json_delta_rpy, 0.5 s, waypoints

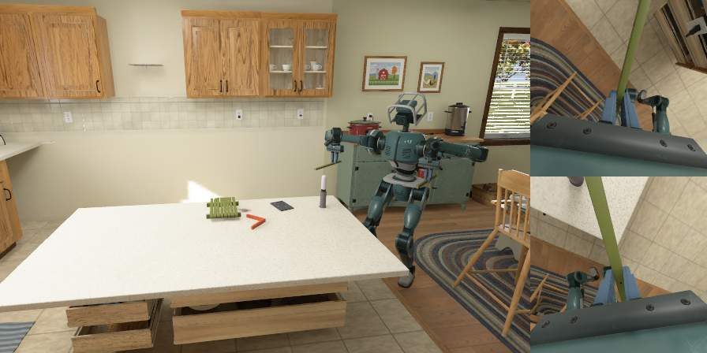R 432 -310 1010, 0 -1 -100, 0 -100 1, 17. L 429 312 1010, 0 0 -100, 1 -100 0, 10. Base. Camera 2386 893 1568, -69 -66 -29, -69 72 0

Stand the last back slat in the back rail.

{"right": {"position": {"x": 0.1, "y": -1.3, "z": -0.3}, "rotation": {"roll": 0.2, "pitch": -0.1, "yaw": 0.0}, "grip": 0.00}, "left": {"position": {"x": 0.0, "y": -1.3, "z": 0.7}, "rotation": {"roll": 0.1, "pitch": 0.0, "yaw": 0.0}, "grip": 0.00}, "base": {"forward": -5.5, "left": -53.7, "turn_left": -9.0}}
